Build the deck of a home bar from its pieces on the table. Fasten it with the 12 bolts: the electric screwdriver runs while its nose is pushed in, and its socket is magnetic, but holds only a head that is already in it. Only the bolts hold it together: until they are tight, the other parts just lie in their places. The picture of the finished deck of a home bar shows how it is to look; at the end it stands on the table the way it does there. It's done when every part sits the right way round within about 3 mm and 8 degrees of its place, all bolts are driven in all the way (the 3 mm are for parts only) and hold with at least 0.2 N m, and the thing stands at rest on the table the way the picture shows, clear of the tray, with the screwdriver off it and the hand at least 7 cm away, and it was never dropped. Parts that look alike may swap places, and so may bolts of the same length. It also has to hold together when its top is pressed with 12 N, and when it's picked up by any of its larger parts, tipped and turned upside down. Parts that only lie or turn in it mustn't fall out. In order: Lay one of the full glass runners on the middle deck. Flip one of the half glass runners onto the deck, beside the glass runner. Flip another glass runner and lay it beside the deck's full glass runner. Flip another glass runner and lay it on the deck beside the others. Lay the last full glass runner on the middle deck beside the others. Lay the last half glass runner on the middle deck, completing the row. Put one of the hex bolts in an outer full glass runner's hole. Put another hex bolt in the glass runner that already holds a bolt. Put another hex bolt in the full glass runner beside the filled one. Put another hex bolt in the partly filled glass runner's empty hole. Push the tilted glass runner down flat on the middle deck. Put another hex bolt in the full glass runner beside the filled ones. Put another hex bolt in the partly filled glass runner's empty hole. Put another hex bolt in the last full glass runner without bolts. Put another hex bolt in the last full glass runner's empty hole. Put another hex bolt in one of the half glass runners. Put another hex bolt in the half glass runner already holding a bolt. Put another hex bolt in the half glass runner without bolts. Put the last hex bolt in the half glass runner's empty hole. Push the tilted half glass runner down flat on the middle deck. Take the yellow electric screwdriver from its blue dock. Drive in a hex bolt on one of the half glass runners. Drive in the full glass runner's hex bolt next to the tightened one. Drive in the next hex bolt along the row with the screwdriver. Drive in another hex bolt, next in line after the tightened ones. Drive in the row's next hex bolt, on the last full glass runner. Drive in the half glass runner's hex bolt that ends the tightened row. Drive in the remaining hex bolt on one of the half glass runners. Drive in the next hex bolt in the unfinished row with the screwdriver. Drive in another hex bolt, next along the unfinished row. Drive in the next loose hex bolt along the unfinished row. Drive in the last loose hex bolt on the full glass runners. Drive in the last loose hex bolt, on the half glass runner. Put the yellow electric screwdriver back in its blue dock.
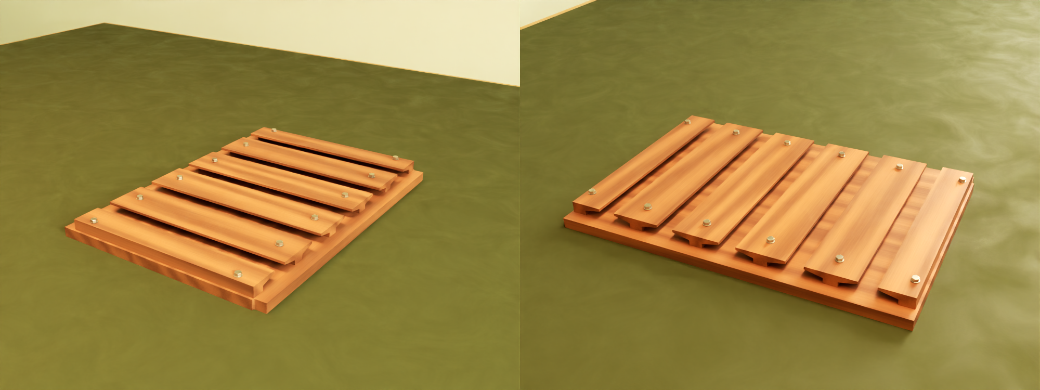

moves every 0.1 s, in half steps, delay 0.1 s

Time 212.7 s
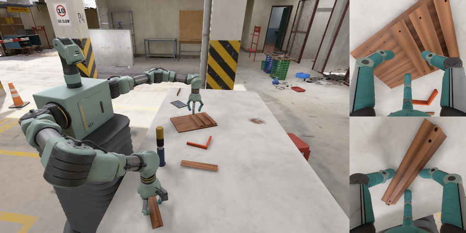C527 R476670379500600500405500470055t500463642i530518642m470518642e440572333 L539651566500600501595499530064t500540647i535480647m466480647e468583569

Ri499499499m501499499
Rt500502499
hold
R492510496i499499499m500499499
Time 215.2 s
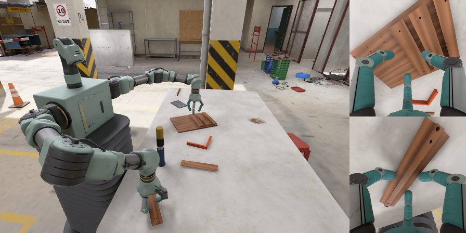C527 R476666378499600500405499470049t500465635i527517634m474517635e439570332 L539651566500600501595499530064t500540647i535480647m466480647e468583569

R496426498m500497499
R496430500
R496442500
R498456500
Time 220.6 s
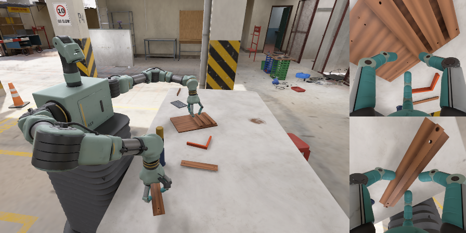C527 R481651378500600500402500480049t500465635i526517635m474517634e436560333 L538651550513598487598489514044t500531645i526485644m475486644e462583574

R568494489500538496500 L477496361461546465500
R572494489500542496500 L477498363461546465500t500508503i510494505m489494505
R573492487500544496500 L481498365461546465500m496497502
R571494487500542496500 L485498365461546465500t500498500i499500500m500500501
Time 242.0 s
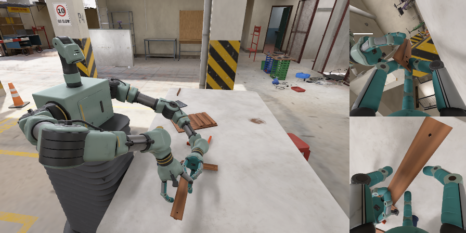C527 R506644374532595494408533522071t500456647i538522646m462522646e438559335 L516646390469500405501600500000t500510644i503495642m493498643e494615496

R498498502 Lt501486492
Lt501486492
R498498502 Lt501486492
Lt501486492
R496500502496500490500 Lt501486492
R494504502495500478500e494504494 Lt501486492
R494504502495500476500 Lt501486492e502496490
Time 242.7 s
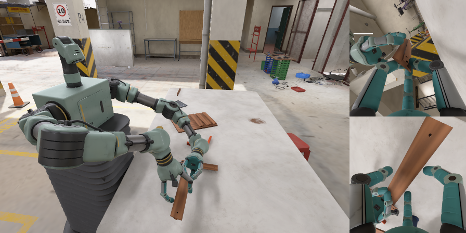C527 R506644374533594494409534522071t500456647i538522646m462522646e438559335 L516646390469500405501600500000t500510644i503495642m493498643e494615496

Lt501486492
Lt501486492
R498498502 Lt501486492
Lt501486492
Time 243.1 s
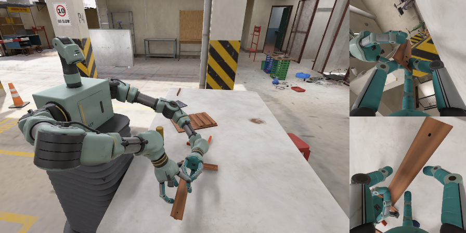C527 R505644374543590492413544522071t500456647i538522646m462522646e437559334 L516646390469500405501600500000t500510644i503495642m493498643e495614496

Lt501486492
Lt501486492
Lt501486492
Rt500504499i497499500m503499500 Lt501486492
Rt500512499i490494500m510494500 Lt501486492
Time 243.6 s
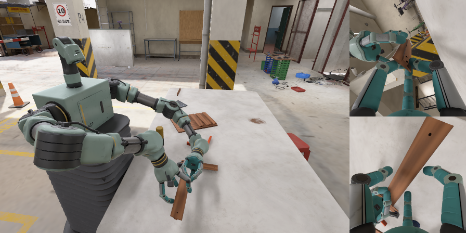C527 R505645375543590492413544522071t500456647i538522646m462522646e437559334 L516646390469500405501600500000t500510644i503495642m493498643e495614496

Rt500512500i490494500 Lt501486492
Rt500511500i490494500m510494500 Lt501486492
Rt500502500i497498500m503498500 Lt501486492
Rt500505499i494496499m506496499 Lt501486492
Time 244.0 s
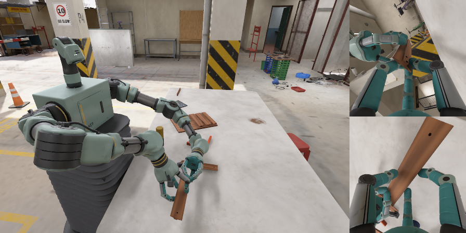C527 R505645375543590492413544522046t500470646i527516646m473516646e437559334 L516646390469500405501600500000t500510644i503495642m493498643e495614496

Rt500505499i494497498m506496498 Lt501486492
Ri494497498 Lt501486492
Rt500504499i495498499m504498499 Lt501486492
Ri497498500m503499500 Lt501486492
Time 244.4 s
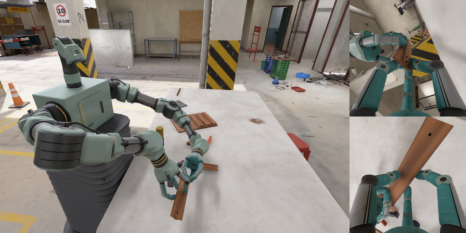C527 R505645375543590492413544522034t500475645i522512645m478512645e437559334 L516646390469500405501600500000t500510644i503495642m493498643e495614496

Rt500497501i503502502m497502502 Lt501486492
Lt501486492
Lt501486492
Lt501486492
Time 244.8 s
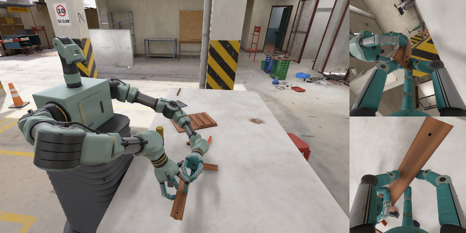C527 R505645375543590492413544522038t500473646i523514646m477514646e437559334 L516646390469500405501600500000t500510644i503495642m493498643e495614496

Lt501486492
Lt501486492
Lt501486492
Lt501486492
Lt501486492
Lt501486492
Lt501486492
Lt501486492
Lt501486492
Lt501486492
Lt501486492
Rt500495500i504502500m496502500 Lt501486492
Rt500487500i512506500m489507500 Lt501486492
Rt500485500i514508500m487508500 Lt501486492
Lt501486492
Rm494503500 Lt501486492
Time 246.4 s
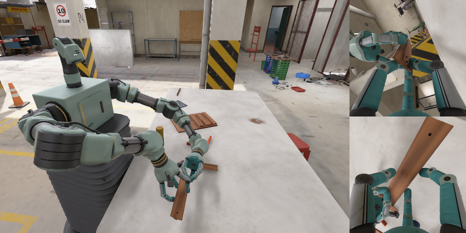C527 R505645375543590492413544522060t500461646i533519647m468519647e437559334 L516646390469500405501600500000t500510644i503495642m493498643e495614496

Ri502501500 Lt501486492
Lt501486492
Lt501486492
Lt501486492
Lt501486492
Lt501486492
Lt501486492
Lt501486492
Lt501486492
Lt501486492
Lt501486492
Lt501486492
Lt501486492
Lt501486492
Lt501486492
Lt501486492
Lt501486492
Lt501486492
Lt501486492
Lt501486492
Lt501486492
Lt501486492
Lt501486492
Lt501486492
Lt501486492
R500496500502500510500 Lt501486492
R502496500505500522500 Lt501486492
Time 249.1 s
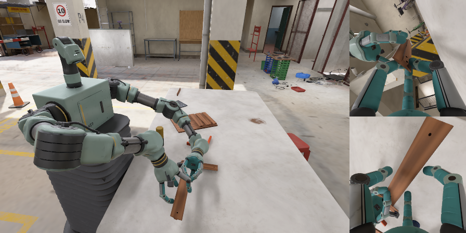C527 R505645375543590492413544522071t500456646i538522647m462522647e437559334 L516646390469500405501600500000t500510644i503495642m493498643e495614496

R506494500508500544500 Lt501486492
R510494500514498563500 Lt501486492
R512492502517498575500 Lt501486492
R512492504521498579500 Lt501486492
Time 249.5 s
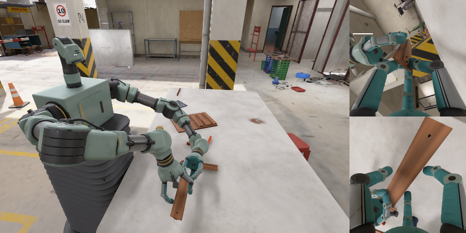C527 R506645374526596494406527523071t500456646i538522647m462522647e440558337 L516646390469500405501600500000t500510644i503495642m493498643e495614496

R510492508519498571500 Lt501486492
R508492508518496557500 Lt501486492
R504492508513498537500 Lt501486492
R500494506507498520500 Lt501486492
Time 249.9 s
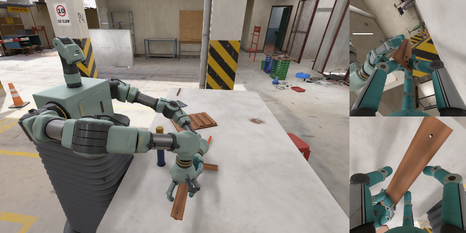C527 R507644374488599504403488523071t500456646i538522647m462522647e450562349 L516646390469500405501600500000t500510644i503495642m493498643e495614496

Lt501486492
Lt501486492
Lt501486492
R498498500 Lt501486492
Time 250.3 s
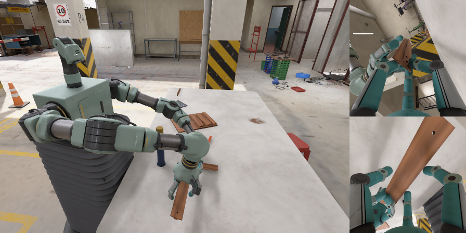C527 R507644375479598507405478522071t500456646i538522647m462522647e453564353 L516646390469500405501600500000t500510644i503495642m493498643e495614496

Lt501486492
Lt501486492
Lt501486492
Lt501486492
R498496500502500506500 Lt501486492
R500494500504500512500 Lt501486492
R500494500503500514500 Lt501486492
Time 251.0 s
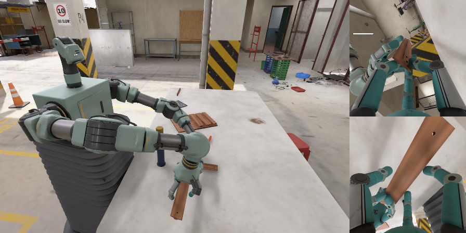C527 R507644375478597507405477521071t500456646i538522647m462522647e454565354 L516646390469500405501600500000t500510644i503495642m493498643e495614496

Lt501486492
R498496502 Lt501486492
Lt501486492
Lt501486492
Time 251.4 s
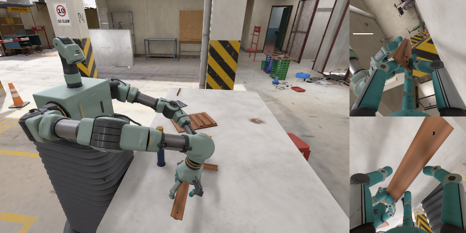C527 R507643375473596509406472521071t500456646i538522647m462522647e456566357 L516646390469500405501600500000t500510644i503495642m493498643e495614496

Lt501486492
Lt501486492
Lt501486492
Lt501486492
Lt501486492
R494498502500500498500 Lt501486492
Lt501486492
Lt501486492
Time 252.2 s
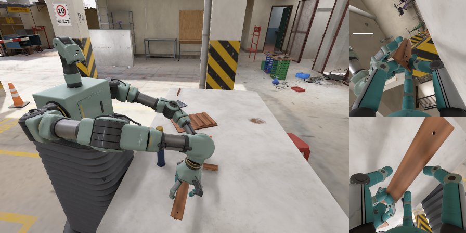C527 R507644375473596509406472521071t500456646i538522647m462522647e456566357 L516646390469500405501600500000t500510644i503495642m493498643e495614496

Lt501486492
Lt501486492
Lt501486492
Lt501486492
Lt501486492
Rt500501500i499500500m501500500 Lt501486492
Rt500509500i492496500m508496500 Lt501486492
Rt500512500i490494500m510494500 Lt501486492
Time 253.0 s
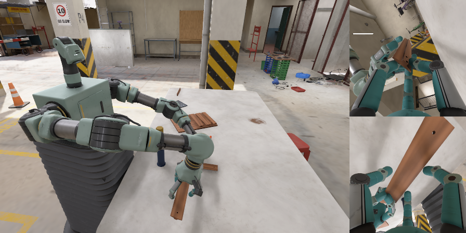C527 R507643375474596509406472521070t500457646i538522647m462522647e456566357 L516646390469500405501600500000t500510644i503495642m493498643e495614496

Rt500512500i490494500m510494500 Lt501486492
Rt500501500i499499500m501499500 Lt501486492
Rt500504498i497496498m502497498 Lt501486492
Lt501486492
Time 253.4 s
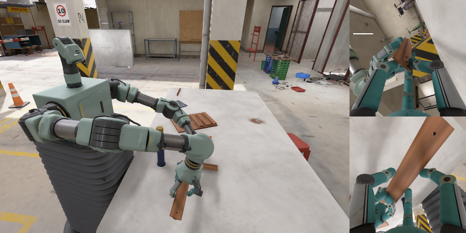C527 R507643375474596509406472521056t500463647i530519647m470519647e456566357 L516646390469500405501600500000t500510644i503495642m493498643e495614496

Rt500508498i495494498m504495498 Lt501486492
Ri497495499 Lt501486492
Rm503495500 Lt501486492
Lt501486492
Ri498495500 Lt501486492
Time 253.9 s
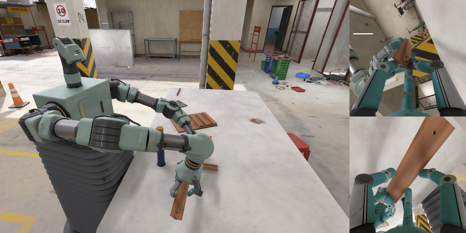C527 R507644375474596509406472521053t500463646i528518646m472518646e456566357 L516646390469500405501600500000t500510644i503495642m493498643e495614496

Rm502495499 Lt501486492
Ri498494499 Lt501486492
Rm501495499 Lt501486492
Lt501486492
Ri499495499 Lt501486492
Rm501495499 Lt501486492
Lt501486492
Lt501486492
Lt501486492
Lt501486492
Lt500493496i493505495m510504494
Lt500500499i499500500m501500500
Lt500501500i501499500m499499500
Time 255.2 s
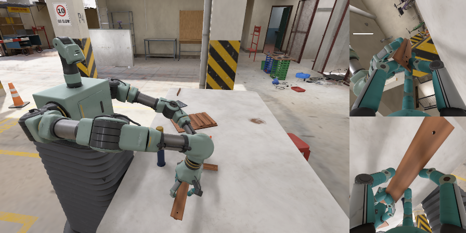C527 R507644375474596509406472521053t500463647i529517646m472517646e456566357 L516646390469500405501600500000t500511644i503495642m492498643e495614496

Lt500502500i502499500m499499500
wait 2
Lt500506501i507498502m495496501
Lt500507502i510497503m493494502
Li511497503m493494502
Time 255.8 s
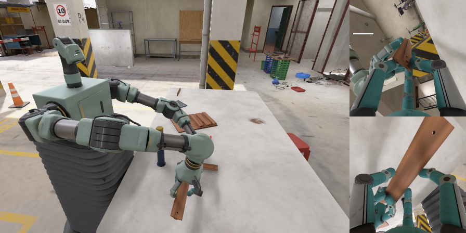C527 R507644375474596509406472521053t500463647i529517646m472517646e456566357 L516646390469500405501600500007t500514645i506493643m490496644e495614496

Lt500503501
Lt500506501i509496502m493495501
hold
hold
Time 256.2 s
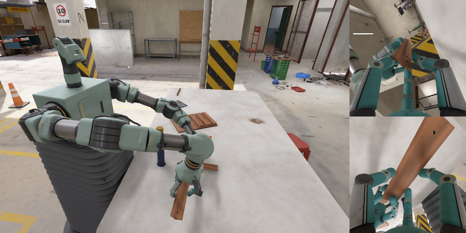C527 R507644375474596509406472521053t500463647i529517646m472517646e456566357 L516646390469500405501600500025t500521646i517490646m482490646e495614496

Li503499500
Lt500501500
Li501500500
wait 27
L496496502
L498496506
L500496512
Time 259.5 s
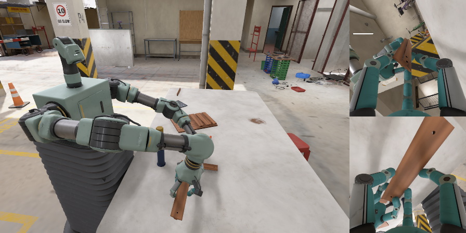C527 R507644375474596509406472521053t500463647i529517646m472517646e456566357 L516646390469500405501600500036t500526647i522487646m478487647e495614496

L503496522
L509494536
L516488553
L523482573
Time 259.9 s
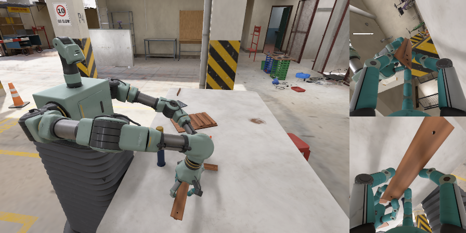C527 R507644375474596509406472521053t500463647i529517646m472517646e456566357 L517645393469500405501600500036t500526647i522487646m478487647e495613498

L528476593
L530474611502500500500
L527470621504500498500
L519468627510502494500
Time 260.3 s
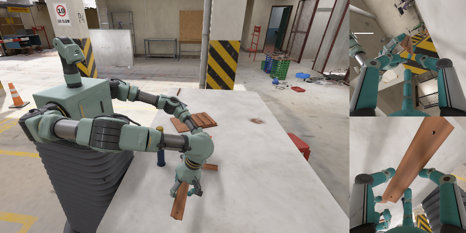C527 R507644375474596509406472521053t500463647i529517646m472517646e456566357 L521643405469500405501600500036t500526647i522487646m478487647e495611507

L509466630520502489500
L497468632533504483500
L485470632543504476500e488388608
L475474631553506470500
